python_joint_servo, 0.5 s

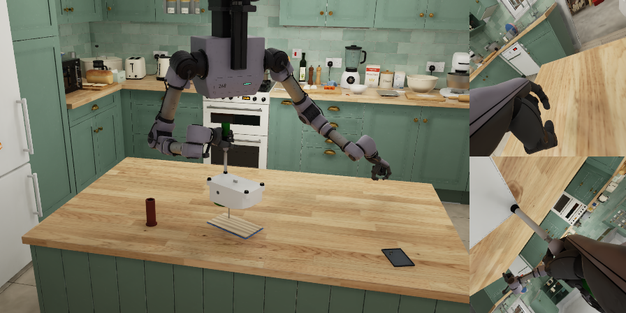R joints -17 16 121 -90 102 -1, 236 -58 333, 34 93 -14, -91 28 -31, 0, tips 33 78 94, 26 111 121, 5 37 67, -11 32 64, -25 27 65. L joints -5 38 66 1 -61 92, 325 685 66, 0 0 -100, -2 -100 0, 10, tips 16 -29 108, 23 -65 110, 5 -43 74, -11 -40 66, -27 -38 60. Torso joints 576. Base. Camera 1794 -910 901, -83 44 -33, 47 89 1
right.servo_j([-0.304, 0.271, 2.103, -1.577, 1.779, -0.015])
right.gripper.move(0.000)
right.move_thumb(0.033, 0.078, 0.094)
right.move_index(0.026, 0.111, 0.121)
right.move_middle(0.005, 0.037, 0.067)
right.move_ring(-0.011, 0.032, 0.064)
right.move_little(-0.025, 0.027, 0.065)
left.servo_j([-0.086, 0.667, 1.152, 0.022, -1.073, 1.599])
left.gripper.move(0.010)
left.move_thumb(0.016, -0.029, 0.108)
left.move_index(0.023, -0.065, 0.110)
left.move_middle(0.005, -0.043, 0.074)
left.move_ring(-0.011, -0.040, 0.066)
left.move_little(-0.027, -0.038, 0.060)
torso.move(0.576)
base.move(0.000, 0.000, 0.000)

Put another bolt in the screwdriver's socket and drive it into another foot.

right.servo_j([-0.309, 0.269, 2.094, -1.579, 1.777, -0.033])
right.move_index(0.026, 0.110, 0.121)
right.move_middle(0.006, 0.044, 0.059)
right.move_ring(-0.011, 0.042, 0.053)
right.move_little(-0.026, 0.038, 0.045)
left.servo_j([-0.088, 0.668, 1.154, 0.023, -1.074, 1.599])
left.gripper.move(0.011)
left.move_thumb(0.015, -0.029, 0.108)
left.move_little(-0.027, -0.038, 0.059)
